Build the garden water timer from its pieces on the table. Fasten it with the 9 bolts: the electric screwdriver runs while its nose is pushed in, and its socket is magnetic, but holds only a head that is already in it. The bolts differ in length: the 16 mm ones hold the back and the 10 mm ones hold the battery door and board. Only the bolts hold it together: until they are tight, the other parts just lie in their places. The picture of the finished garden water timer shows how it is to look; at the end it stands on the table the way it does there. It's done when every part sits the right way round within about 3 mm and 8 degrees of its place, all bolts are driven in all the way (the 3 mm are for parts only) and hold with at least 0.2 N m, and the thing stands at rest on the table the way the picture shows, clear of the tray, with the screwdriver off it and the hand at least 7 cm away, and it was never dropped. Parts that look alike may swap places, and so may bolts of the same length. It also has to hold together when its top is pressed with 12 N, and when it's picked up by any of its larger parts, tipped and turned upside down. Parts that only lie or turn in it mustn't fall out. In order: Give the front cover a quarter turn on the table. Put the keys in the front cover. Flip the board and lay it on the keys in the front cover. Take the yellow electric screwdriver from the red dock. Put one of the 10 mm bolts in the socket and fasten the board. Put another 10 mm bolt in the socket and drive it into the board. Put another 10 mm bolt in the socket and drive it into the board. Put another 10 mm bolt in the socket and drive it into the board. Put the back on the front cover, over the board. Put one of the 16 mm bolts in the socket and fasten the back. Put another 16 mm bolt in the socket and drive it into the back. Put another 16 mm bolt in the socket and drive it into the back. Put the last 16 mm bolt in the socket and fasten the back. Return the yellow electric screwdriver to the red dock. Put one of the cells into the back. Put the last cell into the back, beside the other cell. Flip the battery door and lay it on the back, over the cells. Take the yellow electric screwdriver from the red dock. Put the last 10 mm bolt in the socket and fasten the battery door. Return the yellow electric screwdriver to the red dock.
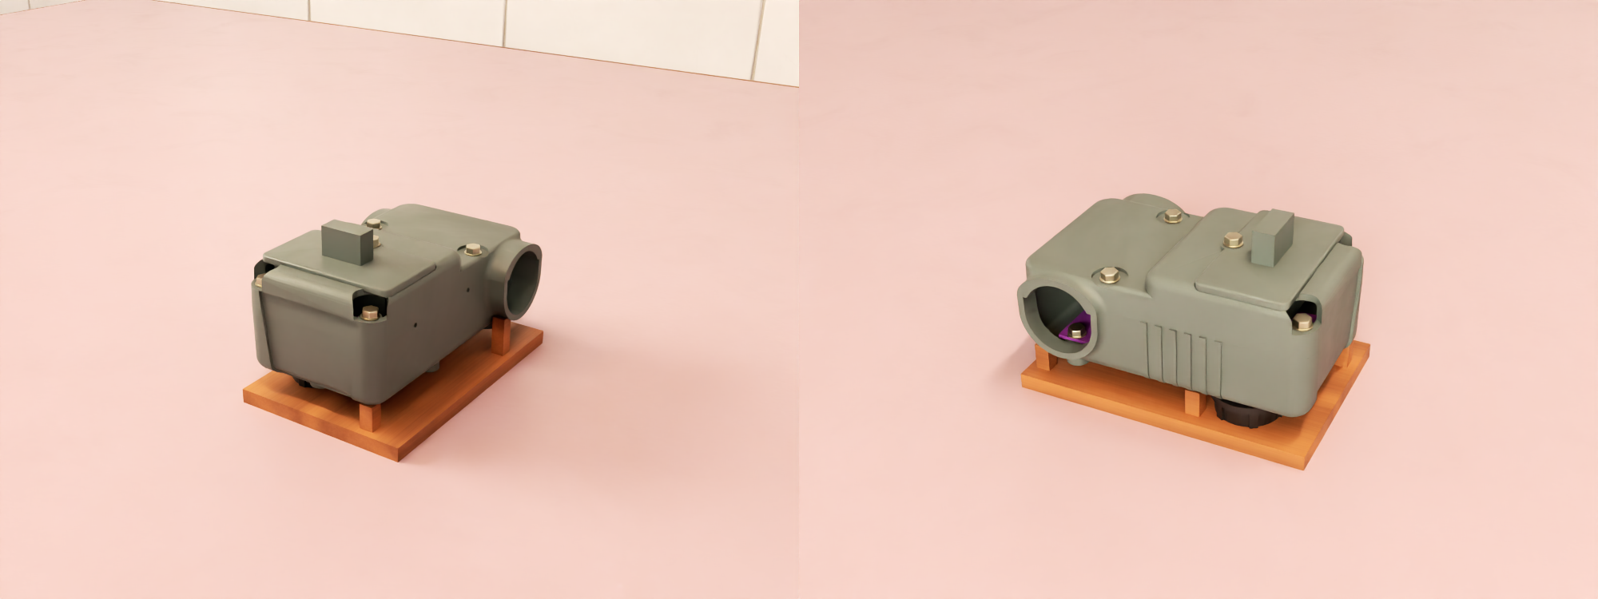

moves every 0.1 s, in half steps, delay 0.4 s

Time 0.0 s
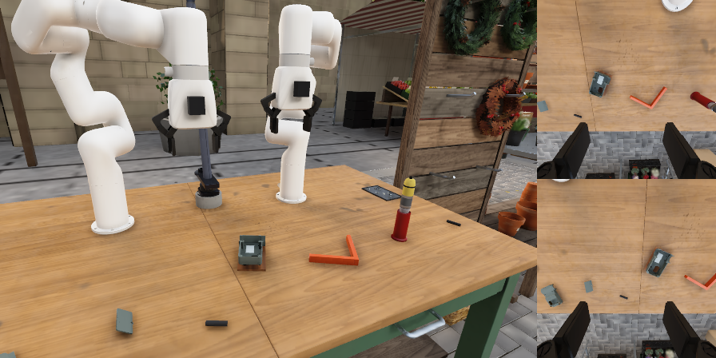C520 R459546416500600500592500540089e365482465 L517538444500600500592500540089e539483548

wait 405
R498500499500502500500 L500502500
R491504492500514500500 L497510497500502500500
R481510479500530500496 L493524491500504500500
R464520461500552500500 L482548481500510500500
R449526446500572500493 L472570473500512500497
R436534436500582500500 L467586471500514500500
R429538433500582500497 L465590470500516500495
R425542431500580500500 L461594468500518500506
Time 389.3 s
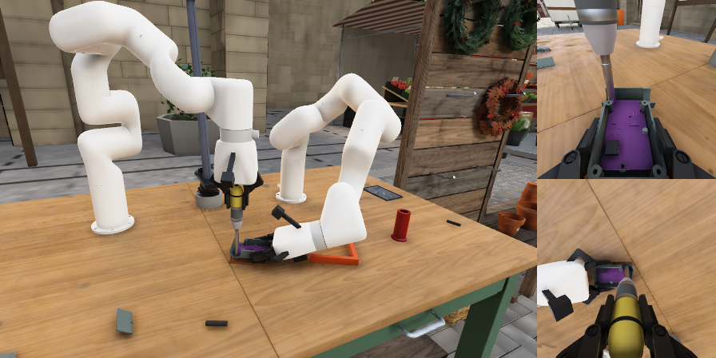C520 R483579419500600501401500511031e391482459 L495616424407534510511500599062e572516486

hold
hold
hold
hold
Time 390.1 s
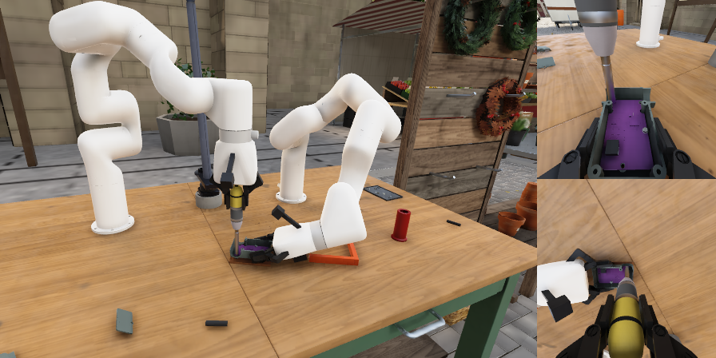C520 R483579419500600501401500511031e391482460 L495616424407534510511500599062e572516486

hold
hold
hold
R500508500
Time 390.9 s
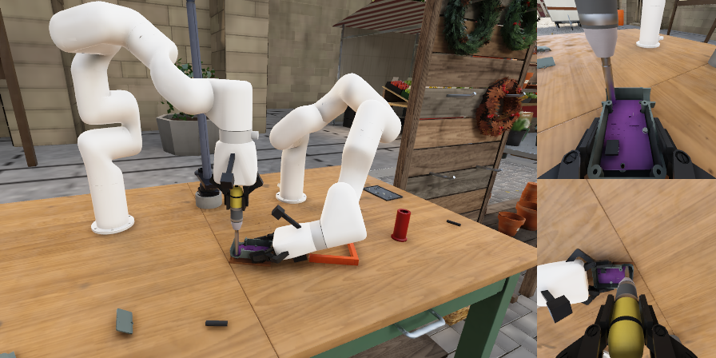C520 R483579419500600501401500511031e391482460 L495616424407534510511500599062e572516486

hold
hold
R500508500
hold
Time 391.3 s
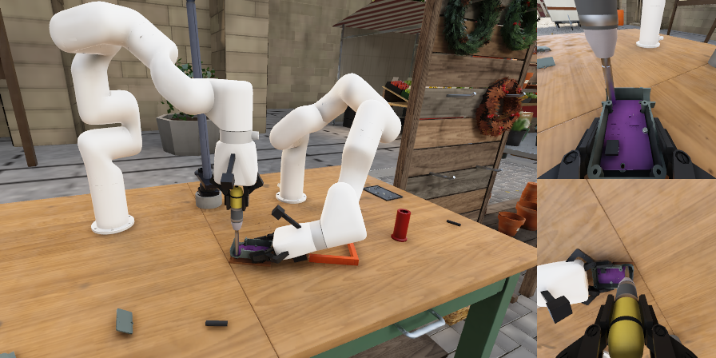C520 R483579419500600501401500511031e391482459 L495616424407534510511500599062e572516486

hold
hold
hold
hold
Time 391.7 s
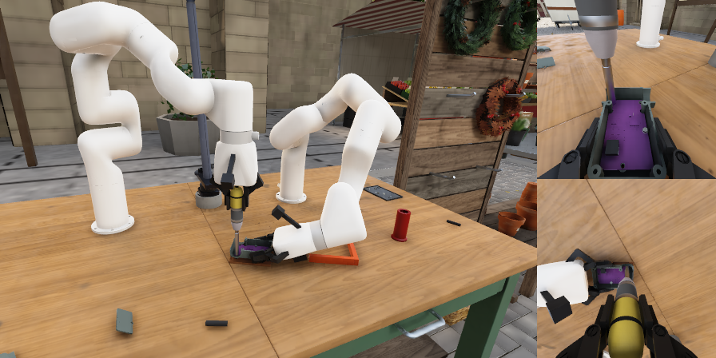C520 R483580419500600501401500510031e391482459 L495616424407534510511500599062e572516486

hold
hold
hold
hold
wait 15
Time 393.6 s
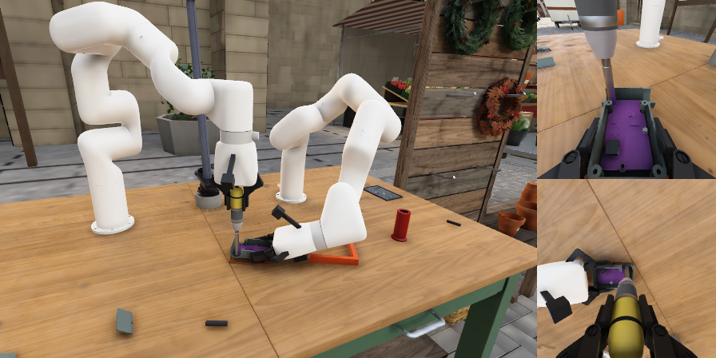C520 R483580419500600501401500511031e391482459 L495616424407534510511500599062e572516486

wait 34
R500504500501498498500
R500498500501494498500
R500494500499492497500
R502488501
R503476499
R504464500
R500456500 L501500498500500500516
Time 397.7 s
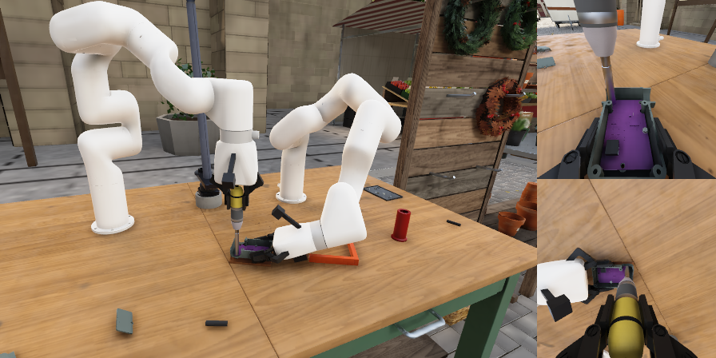C520 R483579419500600501400500508031e391482459 L495616424407534510511500599062e572516486

R496448498 L501500498
R497434497
R496426500
R492436503
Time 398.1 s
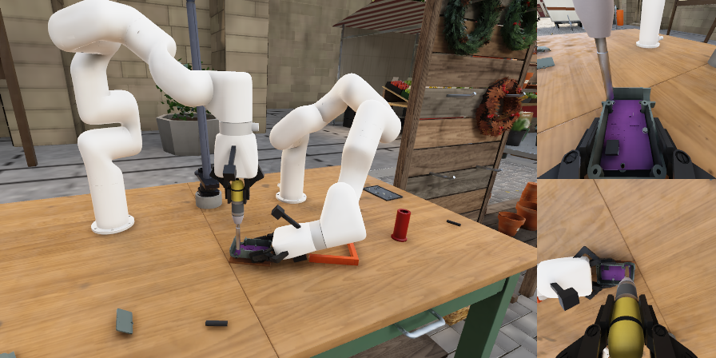C520 R483574419501600500400501507031e389482461 L495616424407534510511500599062e572516486

R493450501
R493470501 L507498499
L521494496
L542490494
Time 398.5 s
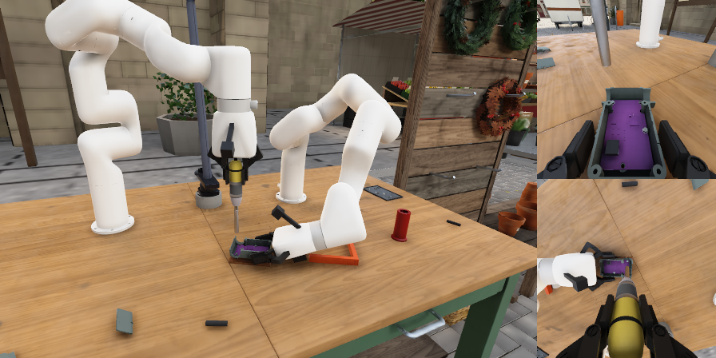C520 R482561419501600500400501506031e386481463 L495616424407534510511500599078e572516486

L558484492
L565482491
L569480492503500499500
R500498500 L569476507512496497497
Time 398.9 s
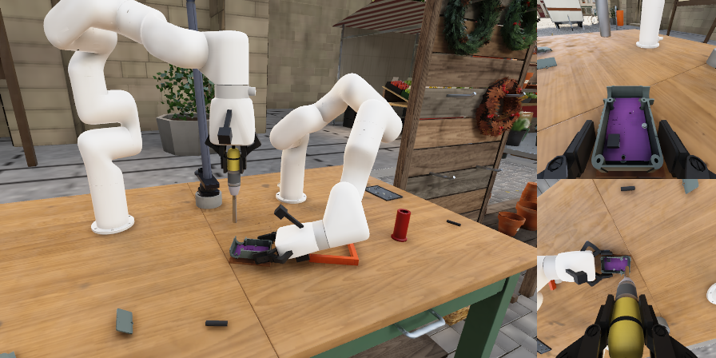C520 R481555420501600500400501507031e385481465 L498615423407534510511500599078e573516487

L560466528530488491500
L558458547546480483494
L559454562560474477500
L560452573567468474497
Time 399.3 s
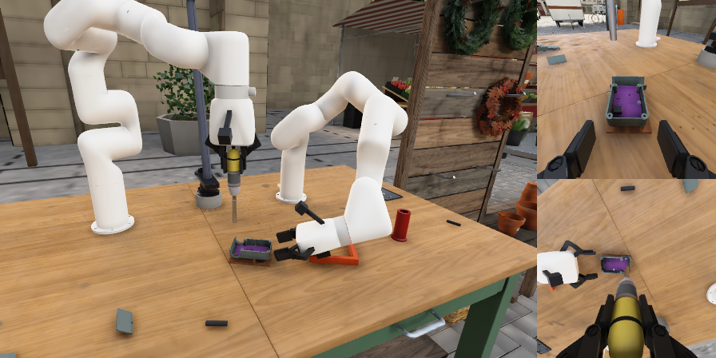C520 R481556420501600500400501507031e385481465 L512611422407535510510498599078e575514491

L562452580570464473500
L557456576567462474496
L559460575567458474500
L561464571565456475496
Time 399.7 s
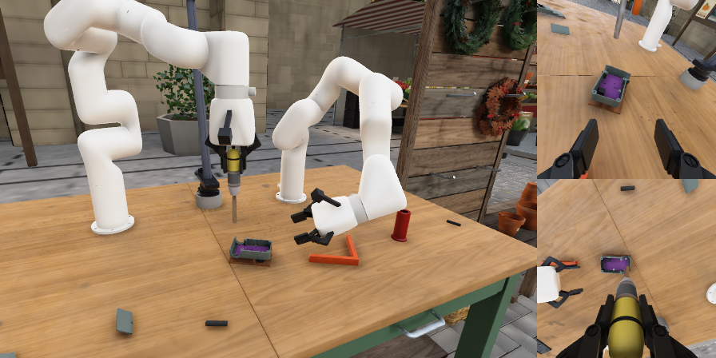C520 R481555419501600501400501507031e385481465 L527600435412546509486456589067e565497504

L567464572567452474500
L573466574566450473497
L571472578563448475500
L570476580561444474496
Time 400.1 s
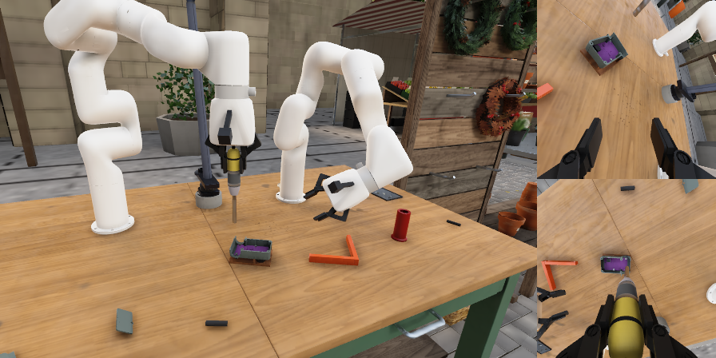C520 R481555419501600501400501507031e385481465 L537593449418556508457429556061e552487513

L568478581561442474500
L566482576557442474497
L570488575557438474500
L568494575554436475496
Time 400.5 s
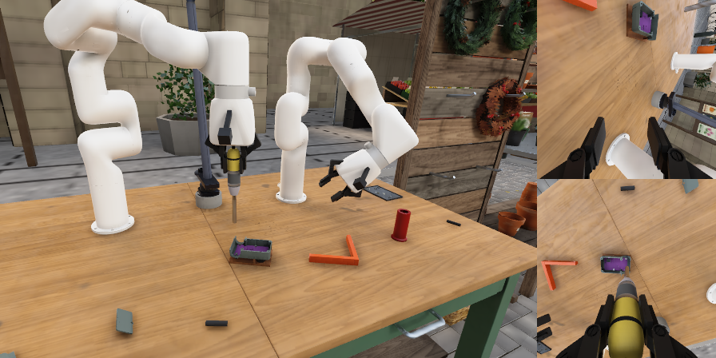C520 R481555420501600501400501507031e385481465 L552586466427568506432427497053e539482522

L568498576550434475500
L569500577546432474496
L568502576545430476500
L566504574542430477497
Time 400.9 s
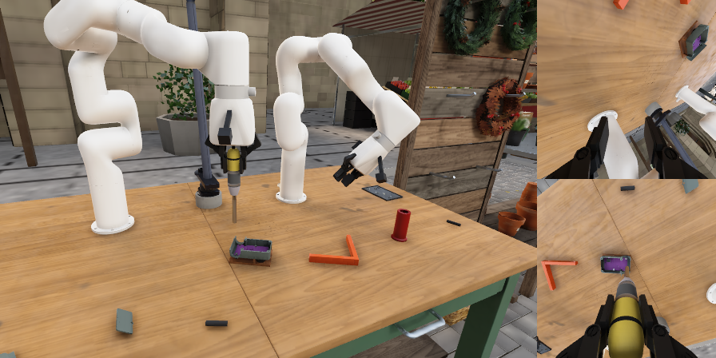C520 R481555420501600500400501507031e385481465 L566583482437578506436453439045e528481528

L569510577539428475500e491502492
L569514579537426474496
L564516579534424475500
L568520581532422477497
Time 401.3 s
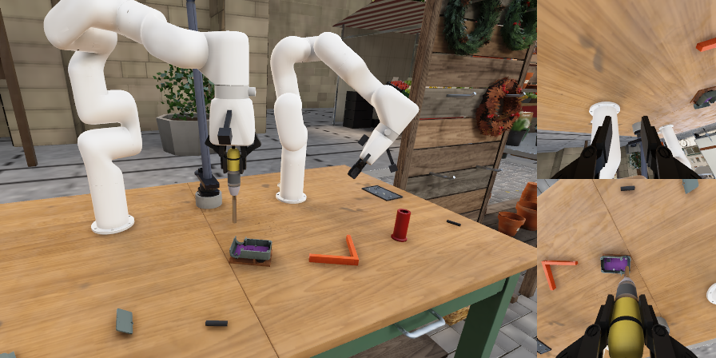C520 R481555420501600500400501507031e385481465 L581582499449586504474489404036e523481530

L569524577527424477500
L569530577525422478496
L572532581523416477500
L571536578520418478497
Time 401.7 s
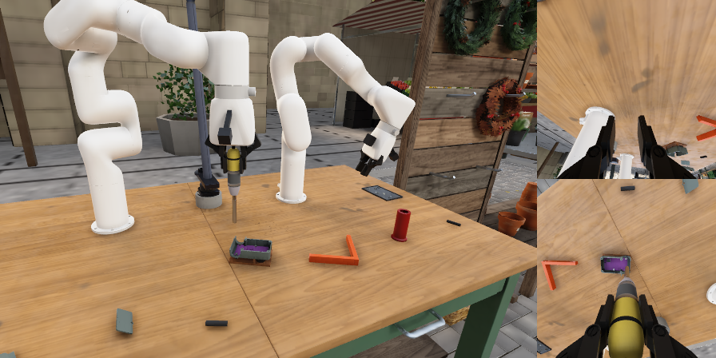C520 R481555420501600500400501507031e385481465 L595585516462593503531515406028e522481529

L574538577516418477500
L572542576514418478496
L567542572509420478500
L562542570507424479500
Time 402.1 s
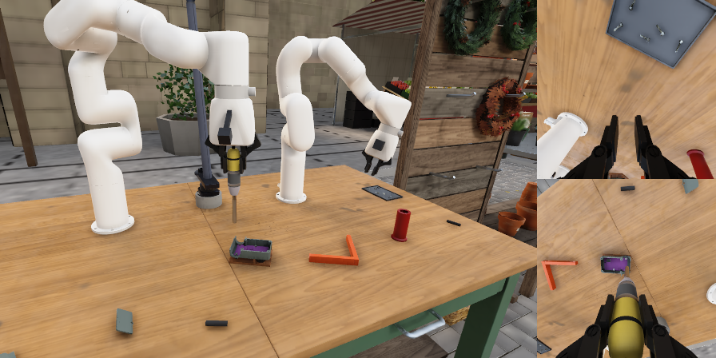C520 R481555420501600500400501507031e385481465 L609591533475597501580521443020e529481530

L559542566503430482497
L550538556502442486500
L537530542501456487500
L523518523501476492500
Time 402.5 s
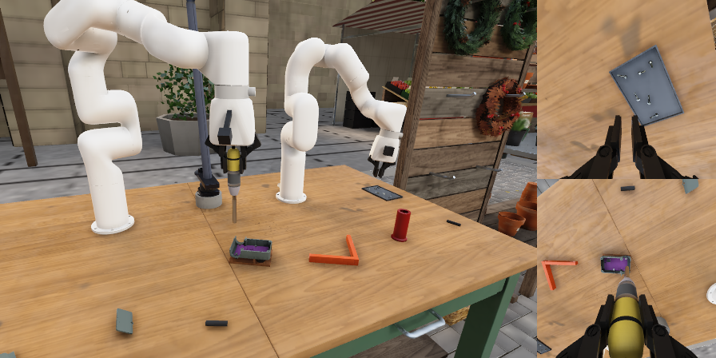C520 R481555420501600500400501507031e385481465 L623600549490599499599510501013e540482534

L511510511502490496500
hold
L501500498
hold
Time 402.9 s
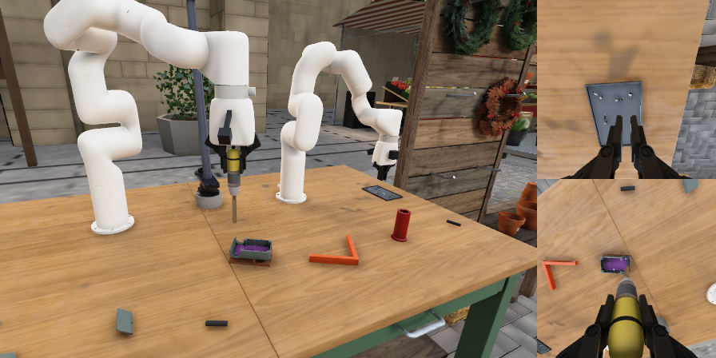C520 R481555420501600500400501507031e385481465 L632607560499600498592501539010e549484538

hold
hold
hold
hold
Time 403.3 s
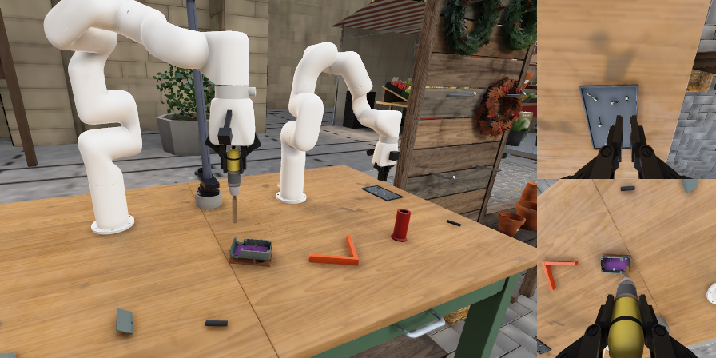C520 R481555420501600500400501507031e385481465 L633607561500600499591500541010e551484539

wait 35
L502510501495500507500
L504524502492498514500
L503536503491498522500e552524526
L504536502490498524500
L501528503493498517500
L500520500496500509500
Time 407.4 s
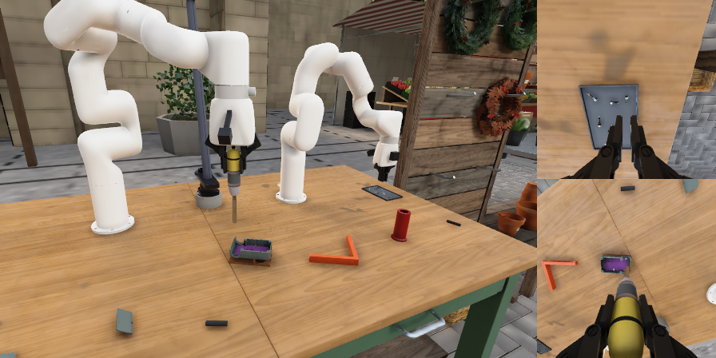C520 R481555420501600500400501507031e385481465 L633609561497600497591504541010e552485539

L501510503
L501510498
hold
hold
